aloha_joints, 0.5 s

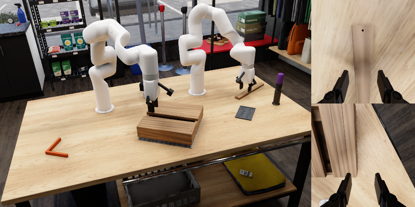R joints 28 14 -5 95 1 71 -33, 563 -111 255, 0 0 -100, 83 -56 0, 45. L joints -2 -13 -65 157 -24 31 -110, 210 620 55, 0 0 -100, -90 -44 0, 55. Camera 1753 -376 946, -85 20 -49, 26 96 -6
[-0.035, -0.235, -1.132, 2.741, -0.412, 0.542, -1.913, 0.62, 0.488, 0.250, -0.090, 1.650, 0.023, 1.244, -0.575, 0.51]

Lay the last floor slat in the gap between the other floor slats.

[-0.018, -0.217, -1.145, 2.746, -0.397, 0.519, -1.922, 0.66, 0.488, 0.251, -0.090, 1.648, 0.024, 1.245, -0.576, 0.51]
